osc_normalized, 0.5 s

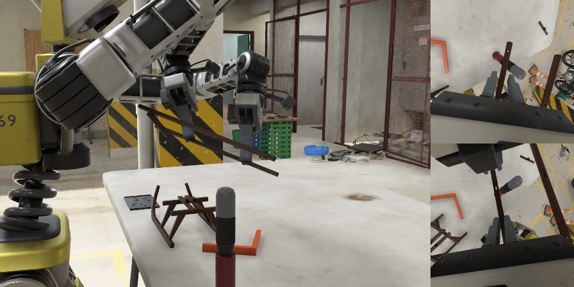R 288 -3 306, 1 -53 -85, -45 -76 47, 11. L 387 -86 265, -24 -40 -88, -44 -76 47, 24. Base. Camera 24 -956 447, 32 93 -16, 95 -32 0

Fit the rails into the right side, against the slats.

[0.000, 0.000, 0.000, 0.000, 0.000, 0.000, 1.00, -0.002, -0.003, -0.005, 0.000, 0.000, 0.000, 1.00, 0.000, 0.000, 0.000]
